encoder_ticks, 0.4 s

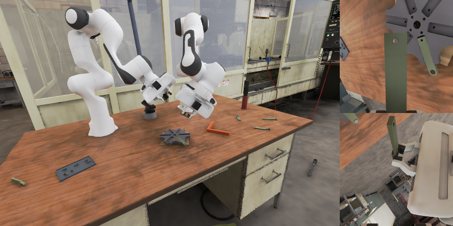R joints 16 -16 35 154 -114 32 7, 393 -32 259, 88 18 -44, 13 79 60, 34. L joints 40 13 -10 130 64 45 -43, 495 25 174, -15 -61 -77, 33 71 -63, 18. Camera 1143 -393 473, -84 42 -35, 47 88 -6
2234,1862,2442,3802,746,2408,2131,34,2503,2201,1934,3525,2777,2563,1564,18

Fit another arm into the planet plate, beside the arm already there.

2298,1653,2268,3861,1164,2224,1729,34,2589,2202,1864,3580,2719,2482,1960,0
